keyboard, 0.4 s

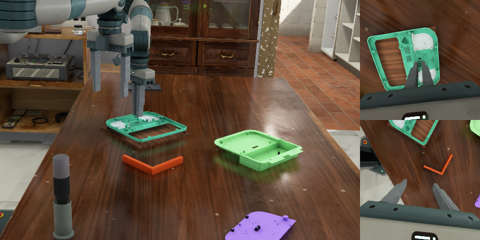R -183 418 1425, 0 100 0, 88 0 -48, 86. L -126 594 1748, 0 100 0, -65 0 76, 12. Base. Camera 654, 1 33 94, 100 -4 0

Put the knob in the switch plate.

L> a2 f16 s2 x5
